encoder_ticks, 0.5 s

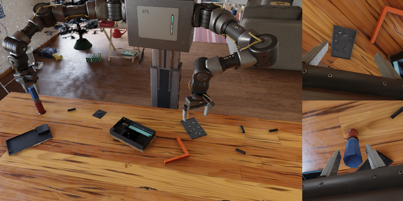R joints 94 68 -124 65 -63 14 81, 440 -678 169, 0 0 -100, -14 99 0, 58. L joints 88 40 -116 125 -68 -17 28, 389 269 152, 0 1 -100, 58 -81 -1, 110. Torso joints 827. Base. Camera 1221 291 892, -75 -23 -62, -28 96 -2
3122,2824,638,2785,1329,2205,2974,58,3052,2504,723,3474,1275,1856,2363,110,827,0,0,2048

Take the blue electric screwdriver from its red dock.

3076,2811,644,2766,1368,2213,2980,18,3052,2503,722,3474,1274,1855,2364,110,827,0,0,2048
